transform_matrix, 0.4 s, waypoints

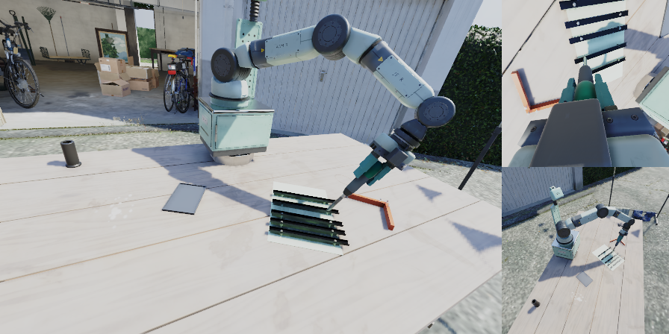R 510 197 156, -24 -37 -90, -50 -74 44, 34. Camera 861 -373 451, -77 43 -47, 43 90 11
matrix: 0.831 -0.504 -0.237 0.510 -0.557 -0.743 -0.372 0.197 0.012 0.441 -0.897 0.156; gripper: 0.034

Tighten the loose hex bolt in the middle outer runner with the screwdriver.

matrix: 0.831 -0.504 -0.234 0.511 -0.556 -0.743 -0.373 0.195 0.014 0.440 -0.898 0.167; gripper: 0.000
